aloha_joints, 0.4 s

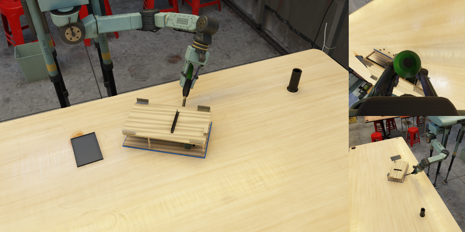R joints -93 85 72 76 70 99 25, 615 401 846, 24 -44 -86, 26 89 -38, 30. Torso joints 569. Base. Camera 1669 -11 1713, -69 23 -68, 34 94 -3
[-1.629, 1.478, 1.256, 1.330, 1.215, 1.730, 0.428, 0.25, 0.569, 0.000, 0.000, 0.000]

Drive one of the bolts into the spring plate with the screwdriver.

[-1.617, 1.486, 1.260, 1.317, 1.214, 1.735, 0.408, 0.01, 0.569, 0.000, 0.000, 0.000]
